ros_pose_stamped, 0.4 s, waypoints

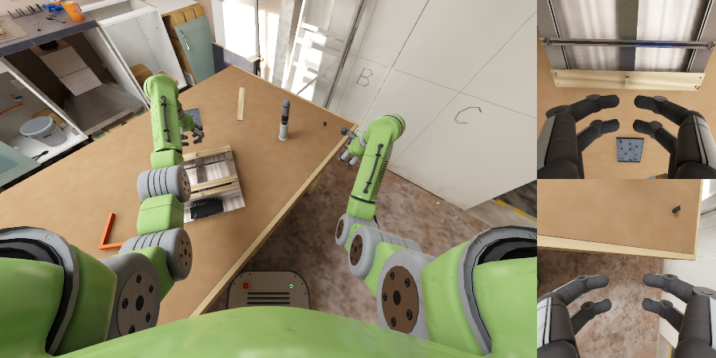R 608 -335 850, 44 -2 -90, 75 -54 38, 42, tips 18 -29 131, 18 29 131, -18 28 130, -18 -29 130. L 653 326 865, 12 2 -99, -28 96 -1, 17, tips 18 17 131, 18 -17 131, -18 -17 131, -18 17 131. Base. Head 0 58. Camera 103 0 1446, 53 0 -85, 0 -100 0
right_pose: {position: {x: 0.6079, y: -0.3354, z: 0.8500}, orientation: {x: 0.855, y: 0.467, z: 0.193, w: 0.116}}
right_gripper: {position: 0.0416}
right_thumb: {thumb_x: 0.0184, thumb_y: -0.0290, thumb_z: 0.1307}
right_index: {index_x: 0.0184, index_y: 0.0286, index_z: 0.1307}
right_middle: {middle_x: -0.0184, middle_y: 0.0284, middle_z: 0.1303}
right_ring: {ring_x: -0.0184, ring_y: -0.0285, ring_z: 0.1304}
left_pose: {position: {x: 0.6534, y: 0.3258, z: 0.8654}, orientation: {x: -0.144, y: 0.988, z: 0.001, w: 0.061}}
left_gripper: {position: 0.0174}
left_thumb: {thumb_x: 0.0184, thumb_y: 0.0166, thumb_z: 0.1305}
left_index: {index_x: 0.0184, index_y: -0.0169, index_z: 0.1307}
left_middle: {middle_x: -0.0184, middle_y: -0.0166, middle_z: 0.1308}
left_ring: {ring_x: -0.0184, ring_y: 0.0169, ring_z: 0.1307}
base: {forward: 0.0000, left: 0.0000, turn_left: 0.000}
head: {pan: 0.000, tilt: 1.011}

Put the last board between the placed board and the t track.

right_pose: {position: {x: 0.6735, y: -0.3588, z: 0.8808}, orientation: {x: 0.955, y: 0.087, z: 0.238, w: 0.156}}
right_gripper: {position: 0.0419}
right_thumb: {thumb_x: 0.0184, thumb_y: -0.0292, thumb_z: 0.1309}
right_middle: {middle_x: -0.0184, middle_y: 0.0286, middle_z: 0.1304}
right_ring: {ring_x: -0.0184, ring_y: -0.0289, ring_z: 0.1303}
left_pose: {position: {x: 0.6529, y: 0.3259, z: 0.8653}, orientation: {x: -0.144, y: 0.988, z: 0.001, w: 0.061}}
left_gripper: {position: 0.0179}
left_thumb: {thumb_x: 0.0184, thumb_y: 0.0167, thumb_z: 0.1305}
left_index: {index_x: 0.0184, index_y: -0.0173, index_z: 0.1309}
left_middle: {middle_x: -0.0184, middle_y: -0.0169, middle_z: 0.1309}
left_ring: {ring_x: -0.0184, ring_y: 0.0172, ring_z: 0.1308}
